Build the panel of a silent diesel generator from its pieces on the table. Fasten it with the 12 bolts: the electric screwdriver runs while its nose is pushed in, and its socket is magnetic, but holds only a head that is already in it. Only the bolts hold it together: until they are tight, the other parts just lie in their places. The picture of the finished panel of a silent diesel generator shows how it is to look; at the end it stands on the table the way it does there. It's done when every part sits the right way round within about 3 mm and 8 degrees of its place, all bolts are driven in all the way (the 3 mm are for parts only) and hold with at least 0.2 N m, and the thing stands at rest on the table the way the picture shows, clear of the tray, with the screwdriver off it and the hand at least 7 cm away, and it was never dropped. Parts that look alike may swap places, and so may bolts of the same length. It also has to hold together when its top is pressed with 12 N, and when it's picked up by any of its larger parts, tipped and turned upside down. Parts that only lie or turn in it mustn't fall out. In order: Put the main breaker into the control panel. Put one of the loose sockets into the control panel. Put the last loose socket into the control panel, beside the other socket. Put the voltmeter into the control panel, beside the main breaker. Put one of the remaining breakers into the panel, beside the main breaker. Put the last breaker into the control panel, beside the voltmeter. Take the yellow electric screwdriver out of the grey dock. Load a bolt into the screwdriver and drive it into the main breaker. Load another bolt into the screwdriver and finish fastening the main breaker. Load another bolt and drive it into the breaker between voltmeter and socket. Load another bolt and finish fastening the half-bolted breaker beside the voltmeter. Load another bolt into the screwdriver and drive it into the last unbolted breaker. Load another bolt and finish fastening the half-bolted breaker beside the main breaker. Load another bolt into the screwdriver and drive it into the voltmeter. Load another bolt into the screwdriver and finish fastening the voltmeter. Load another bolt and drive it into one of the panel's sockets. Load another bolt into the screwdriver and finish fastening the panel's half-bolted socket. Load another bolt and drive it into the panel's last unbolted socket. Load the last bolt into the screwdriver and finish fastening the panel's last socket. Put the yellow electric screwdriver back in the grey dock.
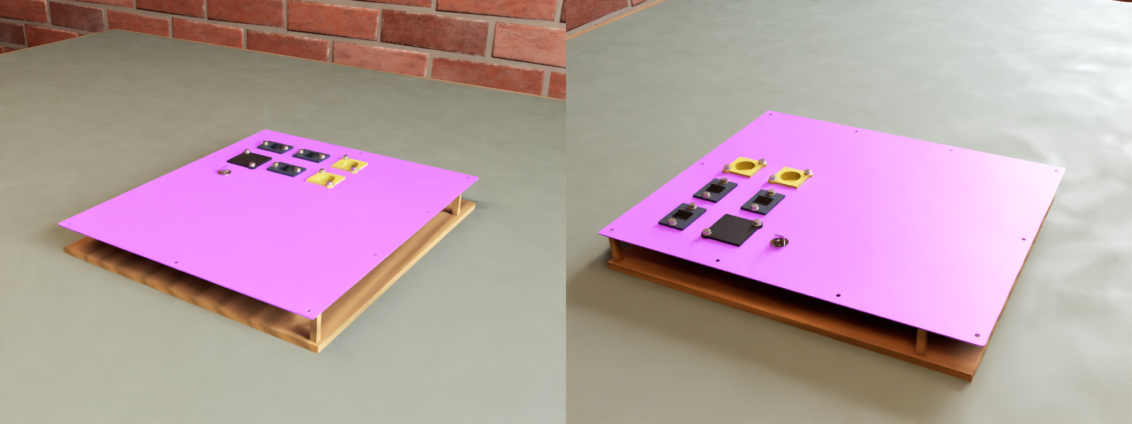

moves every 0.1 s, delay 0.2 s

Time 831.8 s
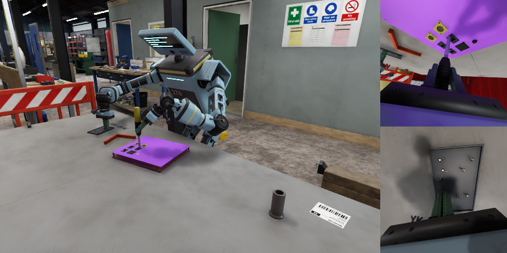C519 R361629618500600500405500530002e372573695 L434598527429570499502500400030e537598547

hold
L500506500
hold
hold
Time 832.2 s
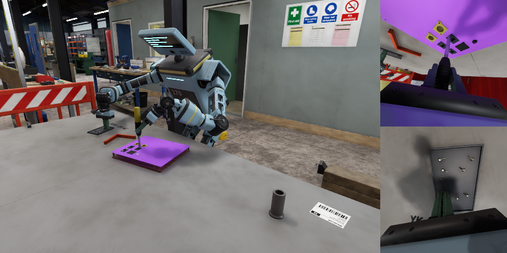C519 R361629618500600500405500530002e371573695 L434598527429570499502500400030e537598547

hold
hold
hold
hold
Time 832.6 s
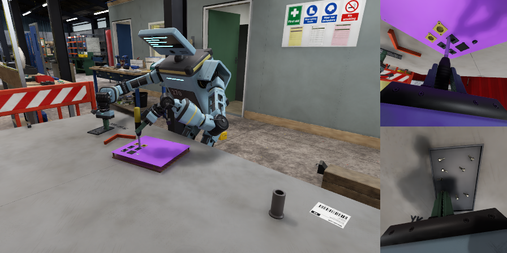C519 R361629618500600500405500530002e372573695 L434599527429570499502500400030e537598547

hold
L500506500
hold
L500505500
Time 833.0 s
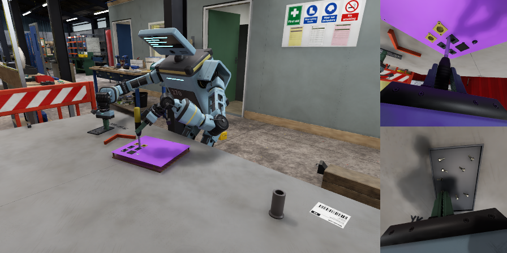C519 R361629618500600500405500530002e371573695 L434599527429570499502500400030e537598547

hold
hold
hold
hold
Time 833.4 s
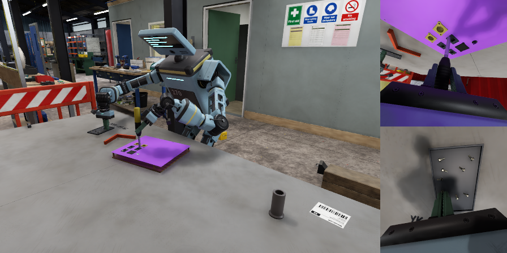C519 R361629618500600500405500530002e372573695 L434599527429570498502500400030e537598547

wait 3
L500504500
L499501500
L499499500
hold
hold
